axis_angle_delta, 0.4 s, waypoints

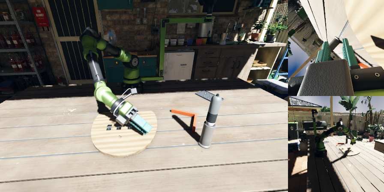R 519 60 75, 41 75 -53, -60 -21 -77, 28. Camera 906 29 422, -88 5 -47, 7 100 -2

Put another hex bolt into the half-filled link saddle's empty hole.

position: -1.3 -5.0 0.9; rotation: 0.52 0.80 -0.30 27.5
